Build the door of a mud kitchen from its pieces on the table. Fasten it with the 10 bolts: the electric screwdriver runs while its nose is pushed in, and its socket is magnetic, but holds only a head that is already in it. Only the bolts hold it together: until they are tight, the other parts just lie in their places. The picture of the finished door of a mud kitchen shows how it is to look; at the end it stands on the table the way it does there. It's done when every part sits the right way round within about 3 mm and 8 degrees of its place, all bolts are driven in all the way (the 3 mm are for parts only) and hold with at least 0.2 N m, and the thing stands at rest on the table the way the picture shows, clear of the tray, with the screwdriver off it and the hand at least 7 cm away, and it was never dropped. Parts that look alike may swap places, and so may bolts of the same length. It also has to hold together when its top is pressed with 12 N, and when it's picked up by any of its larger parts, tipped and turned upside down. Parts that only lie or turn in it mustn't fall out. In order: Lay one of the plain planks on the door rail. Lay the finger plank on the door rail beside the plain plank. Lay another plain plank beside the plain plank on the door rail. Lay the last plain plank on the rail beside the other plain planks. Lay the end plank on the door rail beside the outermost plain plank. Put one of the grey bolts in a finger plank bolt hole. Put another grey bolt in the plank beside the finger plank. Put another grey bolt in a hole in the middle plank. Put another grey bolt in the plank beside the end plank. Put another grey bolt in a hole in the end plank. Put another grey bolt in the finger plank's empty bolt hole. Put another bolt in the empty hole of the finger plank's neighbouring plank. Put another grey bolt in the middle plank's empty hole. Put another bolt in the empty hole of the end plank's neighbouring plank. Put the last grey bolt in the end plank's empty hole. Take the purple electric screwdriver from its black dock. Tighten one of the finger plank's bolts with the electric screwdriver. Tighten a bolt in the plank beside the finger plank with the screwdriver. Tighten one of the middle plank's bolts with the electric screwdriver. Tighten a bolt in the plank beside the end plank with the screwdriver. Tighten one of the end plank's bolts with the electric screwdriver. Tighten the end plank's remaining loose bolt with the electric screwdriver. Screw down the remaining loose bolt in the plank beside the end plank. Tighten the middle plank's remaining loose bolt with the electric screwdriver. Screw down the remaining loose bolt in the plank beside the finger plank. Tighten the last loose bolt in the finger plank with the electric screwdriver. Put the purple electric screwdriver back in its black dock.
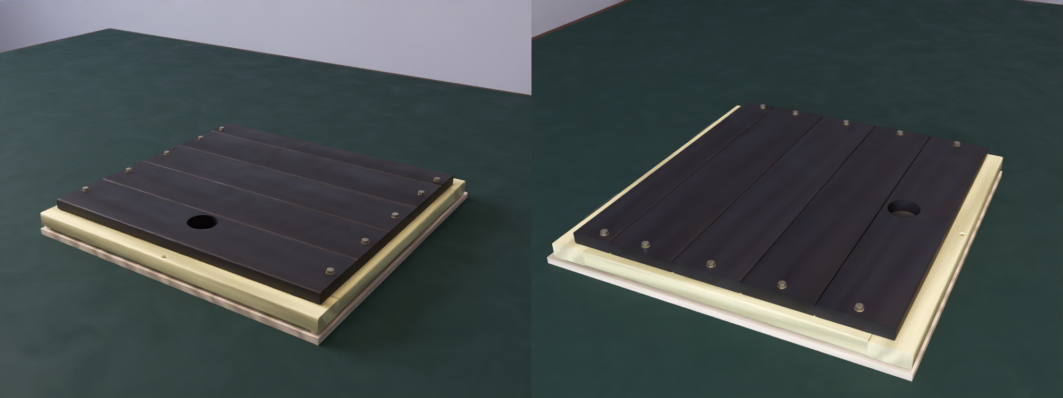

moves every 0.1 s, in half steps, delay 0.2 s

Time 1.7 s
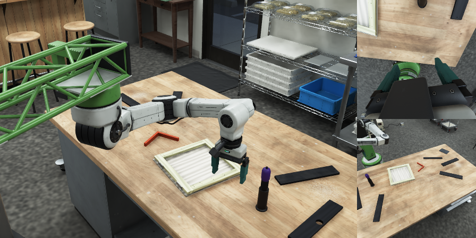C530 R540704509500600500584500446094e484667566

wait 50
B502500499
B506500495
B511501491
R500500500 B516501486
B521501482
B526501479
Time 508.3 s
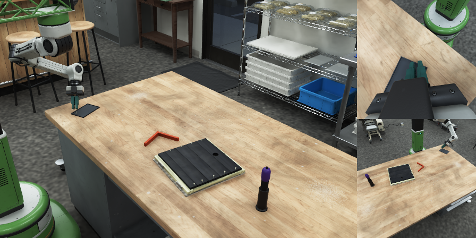C530 R344760740504576435400500494009e281674736

R497512510476502498500
R498510507482500498500
R500510504489500500500e520510514
R501512502494500500500
R500514500
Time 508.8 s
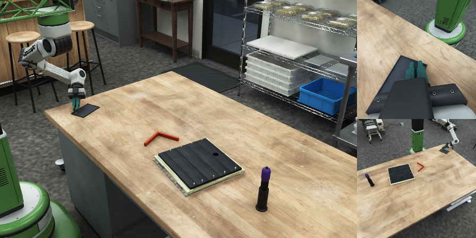C530 R343763742504558419400500495009e291682743

R499512498
R500506500
hold
hold
R500500500500500500491
hold
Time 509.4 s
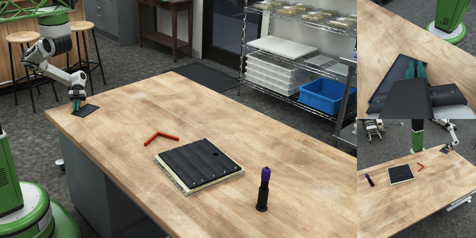C530 R343766743504557418400500495009e293684744

hold
hold
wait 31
R499496498
R499476498
R504456494502504499500
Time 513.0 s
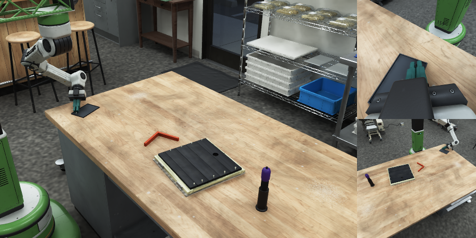C530 R343765742504557418400500495006e293684744

R524446478510510498500
R546450457516518496500e486468507
R563466440519524495500
R570482431521528494500
R573488428525528493500
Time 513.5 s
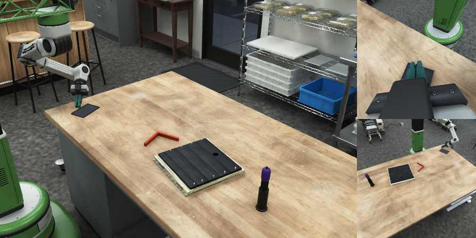C530 R352754734496566425400502507006e289677745

R574488430525528493500e544504539
R573488432525528493500
R574488434525530493500
R577488433524528491500
R579492430524528489500
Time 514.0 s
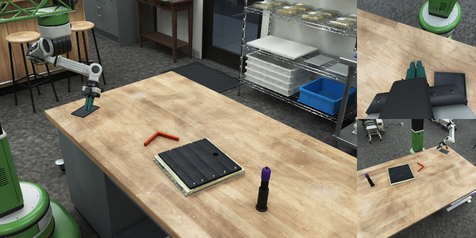C530 R371751716483582445406503534006e303679755

R579494430523528487500
R581494431521530488500
R581496431520530486500
R579498432522528483500e647544499
R579498432521528482500
